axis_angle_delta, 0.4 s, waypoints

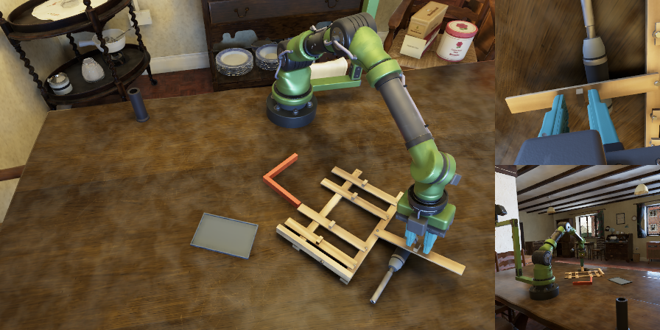R 566 157 828, 17 15 -97, -74 -64 -23, 26. Camera 884 -242 1508, -66 6 -74, 14 99 -4

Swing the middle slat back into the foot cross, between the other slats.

position: 0.0 0.0 -1.5
